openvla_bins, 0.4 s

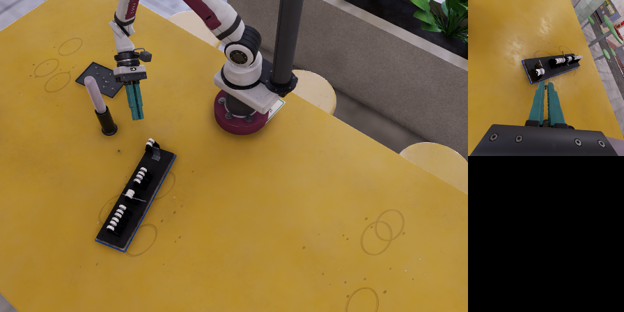R -272 -114 1248, 15 98 14, -71 20 -67, 6. Camera 1875, 0 -52 -85

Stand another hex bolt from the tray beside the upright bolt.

121 157 121 94 202 157 0
